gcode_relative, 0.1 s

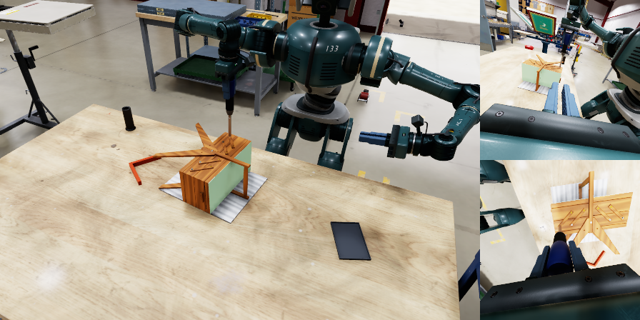R 379 -212 338, 0 0 -100, 100 0 0, 35. L 396 249 305, 0 -99 -13, -100 0 0, 9. Base. Camera 1315 269 860, -72 -34 -61, -43 90 1

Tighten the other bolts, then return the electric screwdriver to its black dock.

T1 G91 G1 X-0.5 Y-0.3 Z-0.6 A-0.1 B0.3 C-4.2 S1.1
T2 G91 G1 X0.0 Y0.0 Z0.0 A0.0 B0.0 C0.0 S9.6
